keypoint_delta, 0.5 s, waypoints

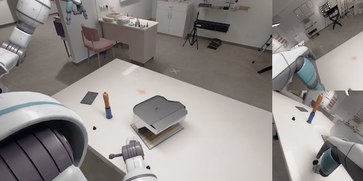R -39 859 476, 0 100 0, 4 0 100, 14, tips 21 34 153, 23 82 155, 9 54 92. L -392 285 1109, 0 100 0, -58 0 -81, 85, tips 21 14 152, 22 -129 153, 8 -54 93. Base. Camera 884, -1 63 78, 100 1 0

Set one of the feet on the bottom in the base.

R500500500501500512500500487t500509500i501492500m500500500 L500500500498500496503500504t500500500i500500500m500500500 B500500500
